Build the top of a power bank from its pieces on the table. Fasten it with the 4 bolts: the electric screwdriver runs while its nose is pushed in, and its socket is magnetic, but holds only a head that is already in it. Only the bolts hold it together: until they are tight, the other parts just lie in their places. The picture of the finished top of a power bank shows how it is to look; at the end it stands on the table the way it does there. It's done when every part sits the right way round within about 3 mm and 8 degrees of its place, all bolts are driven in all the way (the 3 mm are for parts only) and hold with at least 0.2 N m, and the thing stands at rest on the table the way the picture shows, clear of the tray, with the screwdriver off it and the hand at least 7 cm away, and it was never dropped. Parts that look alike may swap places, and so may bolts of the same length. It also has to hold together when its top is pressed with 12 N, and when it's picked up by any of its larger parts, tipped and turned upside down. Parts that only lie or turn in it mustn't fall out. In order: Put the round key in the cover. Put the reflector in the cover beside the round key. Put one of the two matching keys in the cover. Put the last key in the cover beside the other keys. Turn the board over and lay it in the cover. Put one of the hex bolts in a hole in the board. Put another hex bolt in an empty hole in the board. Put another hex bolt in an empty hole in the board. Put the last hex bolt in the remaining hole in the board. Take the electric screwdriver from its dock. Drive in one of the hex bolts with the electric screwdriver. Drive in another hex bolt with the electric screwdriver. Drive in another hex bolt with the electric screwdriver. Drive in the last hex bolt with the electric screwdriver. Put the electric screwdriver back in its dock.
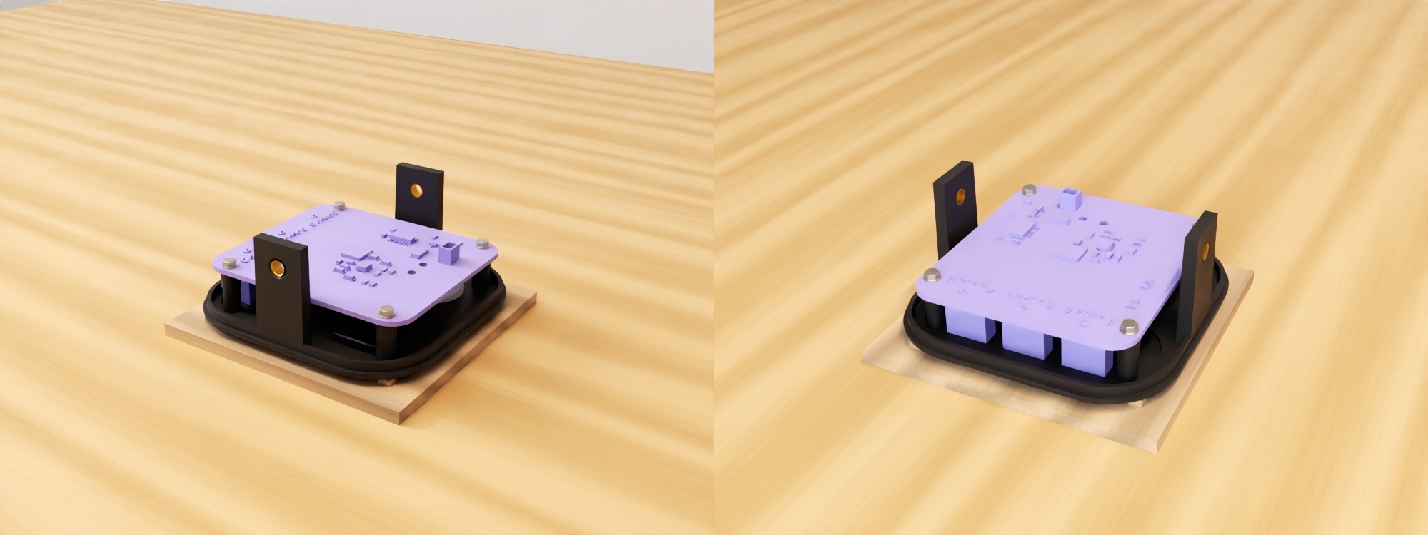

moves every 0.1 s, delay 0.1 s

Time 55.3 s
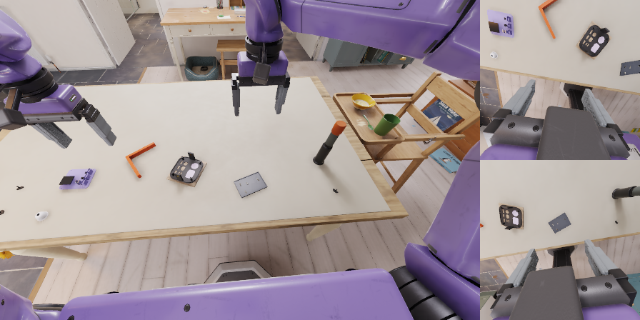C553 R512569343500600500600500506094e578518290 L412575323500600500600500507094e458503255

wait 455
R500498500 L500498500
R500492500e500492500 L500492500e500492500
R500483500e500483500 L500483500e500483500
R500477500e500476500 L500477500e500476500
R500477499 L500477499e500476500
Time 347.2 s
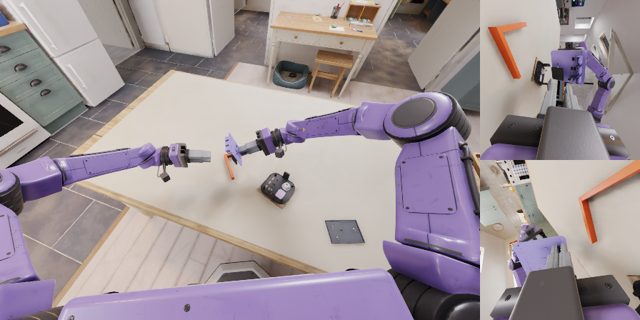C553 R505627361411545492546589494005e581547309 L474623349598521506522404480018e386564285

R543494524490509474500 L484512505512506539500
R544498517490510474500 L483511505511507540500
R543502509491511474500e476472491 L482511505510509540500
R542503502492512474500 L481510504509510540500
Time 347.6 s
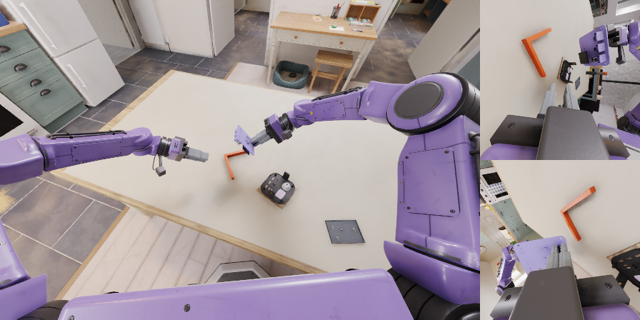C553 R517625368425566493566572479005e576538307 L470627350583556505554423467018e393548286

R540504495492512473500 L480509504508511539500e554444510
R538503488493513473500 L479508504507512539500
R536504480494513474500 L479507504506513539500
R535505472495514474500 L479506504504514539500
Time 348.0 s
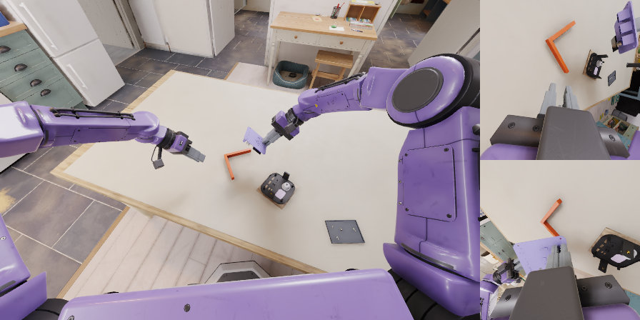C553 R529627367444583495579551465005e567529303 L464630351555583503575453454018e408532289

R534506464496514474500 L479506503503515538500
R534506455496515474500 L481505503501514536500
R533507448497515474500 L483504502500513532500
R533509441498515475500 L487503502499510526500
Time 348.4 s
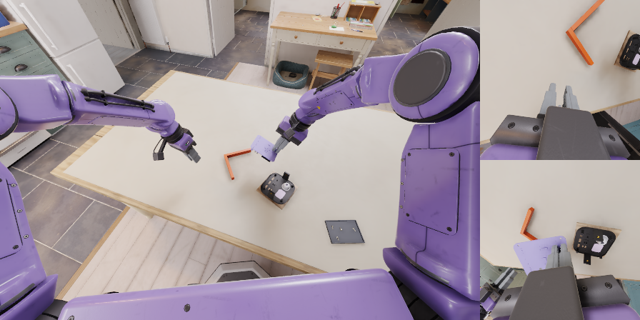C553 R539628357467594497583527451005e556519295 L457632353521598501579484441018e428525291

R532513439499515476500 L491501501499507519500
R527517441500514478500e461486469 L495501501
R521523449500512481500e472493480 L498501500500502506500
R513529463500508486500
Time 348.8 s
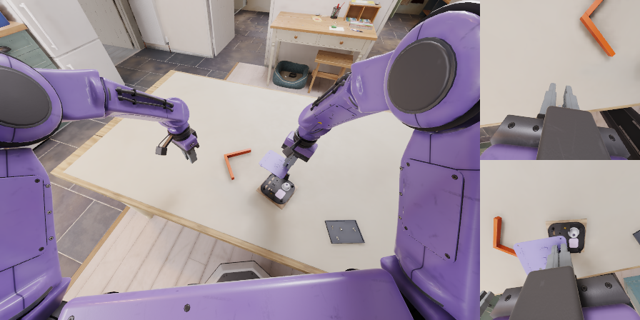C553 R546631342488599500579510440005e547514287 L455632353502600500576499435018e436524291

R508532477
R504531488500502496500
R503525495
R501516498
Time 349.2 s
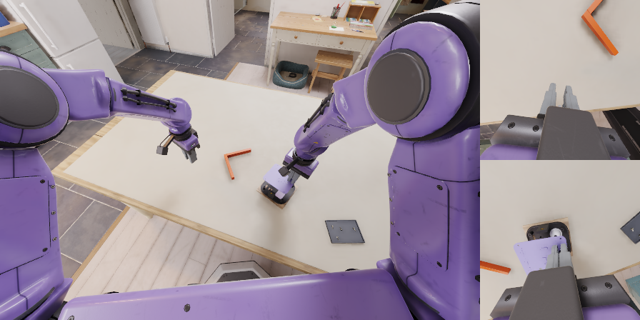C553 R550640332500600500575500434005e542515287 L455632353499600500576501435018e438524291

hold
hold
hold
hold
